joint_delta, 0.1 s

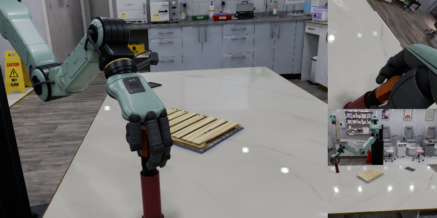R joints 34 45 76 -10 -85 11, 695 -434 154, -1 -3 -100, 67 -74 2, 42, tips 19 26 149, 31 87 150, 8 87 150, -13 48 79. Torso joints 539. Base. Camera 870 -999 445, -23 92 -32, 97 22 -5

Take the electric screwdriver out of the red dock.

R500500500500500500492t500504500i500495500m500495500r500500500 B500500500
